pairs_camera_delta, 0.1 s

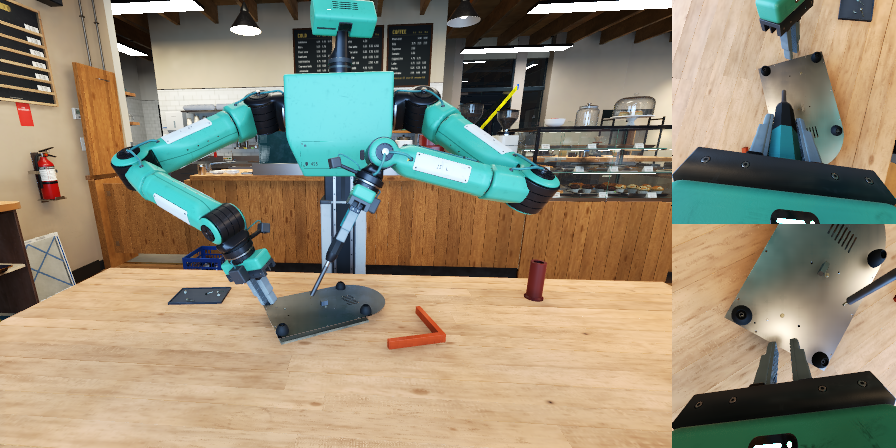R -163 177 770, 39 85 35, 86 -20 -48, 17. L 14 26 758, -44 90 7, -2 -8 100, 28. Base. Camera 431, -1 -97 -24

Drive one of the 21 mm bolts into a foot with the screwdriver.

R: position x=-27 y=-6 z=+22 rotation rx=-8.1 ry=-17.9 rz=-4.2 | L: position x=-24 y=-11 z=+17 rotation rx=+3.6 ry=+4.4 rz=-11.1 grip=-28 | base forward=+0 left=+0 turn_left=+0.0
